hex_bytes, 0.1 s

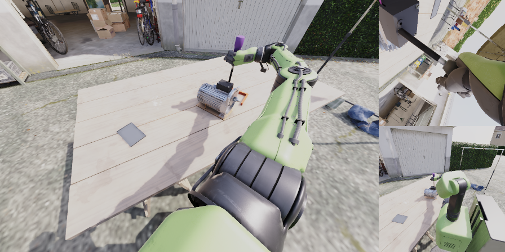R 198 267 708, -55 8 83, -82 11 -56, 0, tips 27 63 118, 17 51 120, 6 38 70, -9 35 64. Base. Head -48 50. Camera 569, 0 76 64, 100 0 0

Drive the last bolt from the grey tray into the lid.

81D7F880E8097EA7F9FFF800800800800800800800800800800800800800800800800800
